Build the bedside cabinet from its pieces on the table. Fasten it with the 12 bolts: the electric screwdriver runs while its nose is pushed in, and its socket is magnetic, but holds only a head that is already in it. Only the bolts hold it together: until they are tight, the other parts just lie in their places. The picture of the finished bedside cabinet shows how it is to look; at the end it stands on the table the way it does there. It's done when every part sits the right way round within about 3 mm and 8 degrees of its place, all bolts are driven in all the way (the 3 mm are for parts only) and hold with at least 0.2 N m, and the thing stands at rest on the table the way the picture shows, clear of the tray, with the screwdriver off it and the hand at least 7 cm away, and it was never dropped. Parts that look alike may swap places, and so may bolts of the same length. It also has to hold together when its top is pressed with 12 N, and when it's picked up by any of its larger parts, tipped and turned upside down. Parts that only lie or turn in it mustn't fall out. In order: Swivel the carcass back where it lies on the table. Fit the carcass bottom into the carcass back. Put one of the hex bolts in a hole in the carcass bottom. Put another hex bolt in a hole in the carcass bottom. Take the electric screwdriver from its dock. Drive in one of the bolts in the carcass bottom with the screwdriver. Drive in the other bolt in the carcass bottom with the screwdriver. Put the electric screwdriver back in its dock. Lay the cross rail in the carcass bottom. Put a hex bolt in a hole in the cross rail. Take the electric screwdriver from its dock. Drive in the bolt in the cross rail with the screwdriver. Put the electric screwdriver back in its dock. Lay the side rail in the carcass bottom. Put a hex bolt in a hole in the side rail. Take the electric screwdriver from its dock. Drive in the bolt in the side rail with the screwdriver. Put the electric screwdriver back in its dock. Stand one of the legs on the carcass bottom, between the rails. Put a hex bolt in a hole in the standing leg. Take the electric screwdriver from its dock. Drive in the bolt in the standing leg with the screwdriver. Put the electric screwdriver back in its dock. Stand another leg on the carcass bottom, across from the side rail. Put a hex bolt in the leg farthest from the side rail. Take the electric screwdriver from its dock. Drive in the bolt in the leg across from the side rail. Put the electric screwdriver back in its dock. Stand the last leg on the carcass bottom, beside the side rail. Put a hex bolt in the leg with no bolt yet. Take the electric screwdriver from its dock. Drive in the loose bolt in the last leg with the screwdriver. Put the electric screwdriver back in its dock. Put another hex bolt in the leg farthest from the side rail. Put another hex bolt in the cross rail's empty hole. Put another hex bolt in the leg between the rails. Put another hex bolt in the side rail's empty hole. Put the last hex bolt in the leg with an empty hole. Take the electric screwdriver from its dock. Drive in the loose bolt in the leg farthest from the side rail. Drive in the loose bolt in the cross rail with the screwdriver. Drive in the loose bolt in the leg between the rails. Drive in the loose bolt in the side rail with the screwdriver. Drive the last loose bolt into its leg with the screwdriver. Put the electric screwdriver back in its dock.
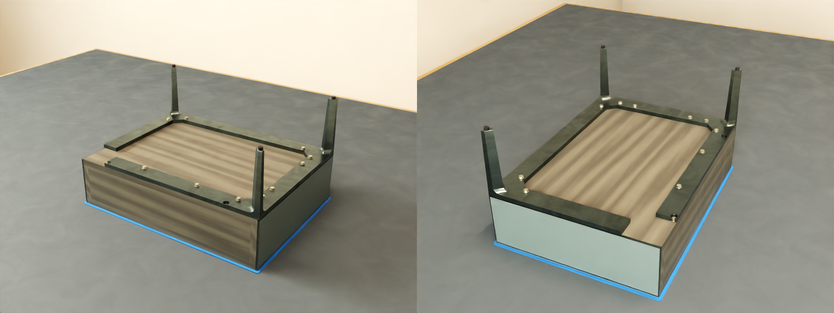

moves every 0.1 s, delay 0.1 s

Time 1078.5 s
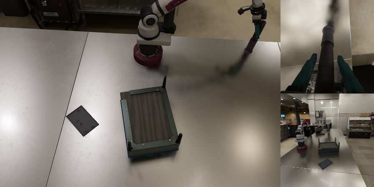C557 R665747505537591483541501591052

R501501500
hold
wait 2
R500500500500500500460
R500500500500500500460
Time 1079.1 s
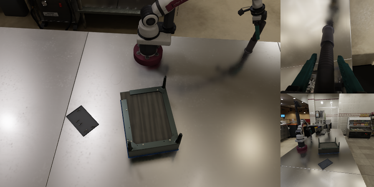C557 R665747505537591483541500591052

R500500500500500500460
R500500500500500500460
R500500500500500500466
hold
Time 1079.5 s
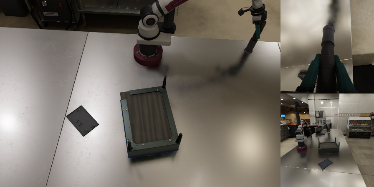C557 R665747504537591483541501591032

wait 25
R500498502
R500494501
R501486501
R501479501
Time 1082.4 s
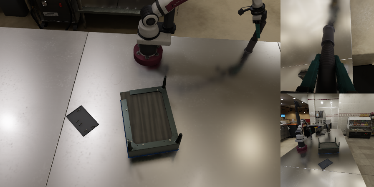C557 R665746504537591483541501591032

R501469501
R501460502
R500454501
R499450500
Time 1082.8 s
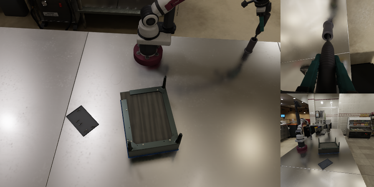C557 R665730505537591483541500591032

R498447498
R497448495
R495450488
R491454481
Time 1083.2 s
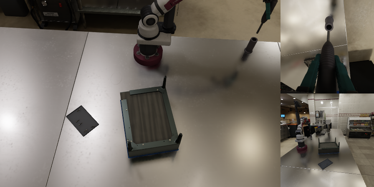C557 R664708503537591483540500591032

R486462471500501502500
R482469463499501503500
R479474458499501503500
R477475455
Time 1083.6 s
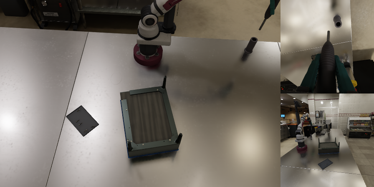C557 R657695489535592483541501591032

R475477454500501503500
R474478453500501503500
R473479454500501503500
R473481455500501503500
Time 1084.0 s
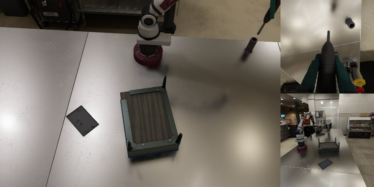C557 R646686470532593484542502591032

R473484454500501503500
R474486452500501503500
R473488452500501502500
R472490453500501502500
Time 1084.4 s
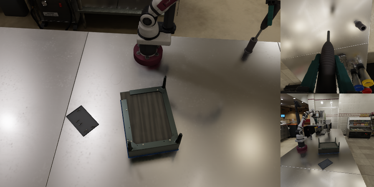C557 R637680453529594484542502591032

R470492452501502502500
R468495451
R465498451
R464499452500501501500
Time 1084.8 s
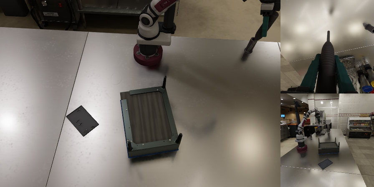C557 R624678434527595486543501590032

R465499455501502501500
R465500459
R464502459
R463503458500501500500
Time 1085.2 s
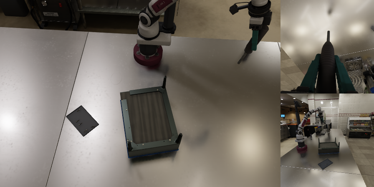C557 R608678414527595487545500589032

R462503457500502500500
R461504459500502499500
R460508462500502499500
R459512464500502499500
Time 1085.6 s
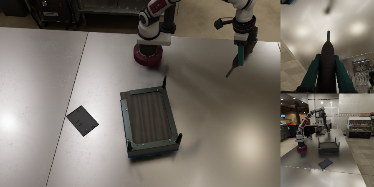C557 R594680399528595487546498589032

R457514465499502499500
R456515465
R457516465499502499500
R459517465499502499500
